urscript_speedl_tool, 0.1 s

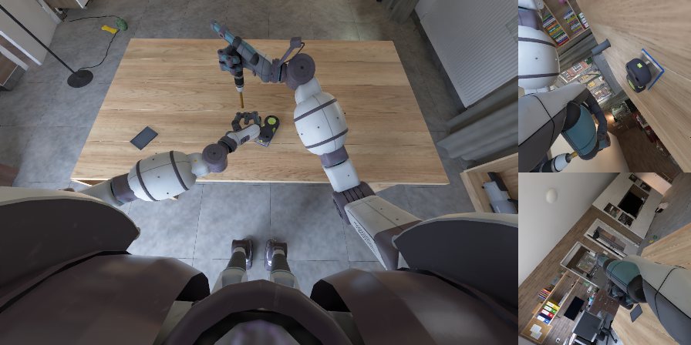R -128 347 450, -85 -3 -53, -53 -1 85, 0, tips 86 116 98, 32 46 78, 7 44 72. L -49 569 486, -7 5 100, -100 0 -7, 0, tips 24 -50 133, 28 -65 135, 9 -55 83. Base. Camera 1501, 0 93 36, 100 0 0

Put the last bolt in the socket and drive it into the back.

speedl(in_tool([0.000, 0.000, 0.000, 0.00, 0.00, 0.00]), a=5) # right
rq_move(255) # right
set_thumb([0.000, 0.000, 0.000]) # right
set_index([0.000, 0.000, 0.000]) # right
set_middle([0.000, 0.000, 0.000]) # right
speedl(in_tool([-0.014, 0.048, 0.037, -0.01, 0.00, 0.26]), a=5) # left
rq_move(255) # left
set_thumb([0.000, 0.000, 0.000]) # left
set_index([0.000, 0.000, 0.000]) # left
set_middle([0.000, 0.000, 0.000]) # left
set_base([0.000, 0.000, 0.00])
